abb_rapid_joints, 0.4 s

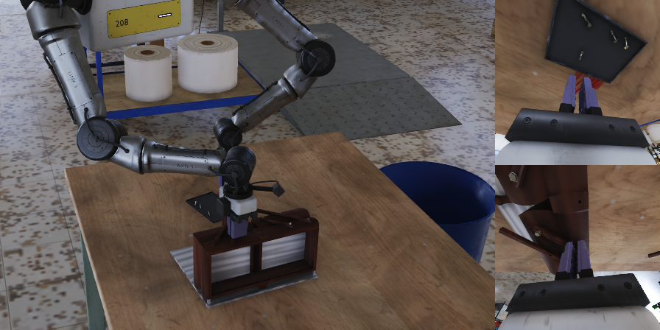R joints 35 1 -50 67 26 -90 140, 513 -3 185, 0 0 -100, 100 -10 0, 6. L joints 42 40 -130 110 15 -56 -144, 143 222 63, 0 0 -100, -97 -24 0, 10. Torso joints 583. Base. Camera 1778 -906 1174, -71 52 -46, 58 81 2
T_ROB_R: MoveAbsJ [34.5,1.4,-49.8,67.5,26.3,-90.4,139.8], vmax, fine, tool0;
T_ROB_R: g_MoveTo 5.9;
T_ROB_L: MoveAbsJ [42.3,40.3,-129.9,109.6,14.5,-55.7,-144.4], vmax, fine, tool0;
T_ROB_L: g_MoveTo 10.0;
Set_torso [583.2];
Set_base [0.0,0.0,0.0];

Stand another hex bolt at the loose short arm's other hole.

T_ROB_R: MoveAbsJ [34.5,1.4,-49.8,67.8,26.3,-90.7,139.8], vmax, fine, tool0;
T_ROB_R: g_MoveTo 0.0;
Set_base [0.1,0.2,0.0];
